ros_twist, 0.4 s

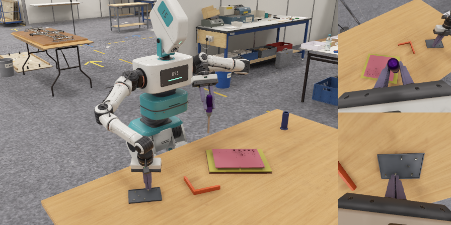R 465 -430 27, -19 17 -97, -67 -75 0, 2. L 435 -16 301, 51 -24 -83, -42 -91 0, 32. Base. Camera 1537 -1152 925, -72 57 -38, 63 78 -2

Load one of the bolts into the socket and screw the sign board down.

right_twist: {linear: {x: -0.009, y: 0.125, z: 0.079}, angular: {x: 0.45, y: -0.24, z: 0.76}}
right_gripper: {position: 0.000}
left_twist: {linear: {x: 0.000, y: 0.000, z: 0.000}, angular: {x: 0.00, y: 0.00, z: 0.00}}
left_gripper: {position: 0.000}
cmd_vel: {linear: {x: 0.000, y: 0.000}, angular: {z: 0.000}}
